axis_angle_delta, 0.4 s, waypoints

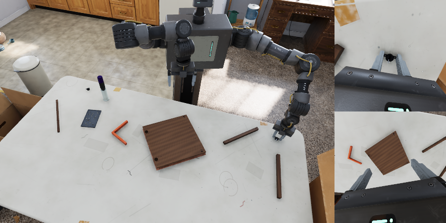R 369 -112 408, 0 0 -100, 0 100 0, 110. L 463 517 16, -1 0 -100, 61 80 0, 34. Base. Camera 1199 -230 1166, -65 4 -76, 5 100 1

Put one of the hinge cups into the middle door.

right position: 0.0 0.0 0.0
left position: 0.0 -0.1 1.0; gripper: 2.6
base: 0.0 0.0 0.0
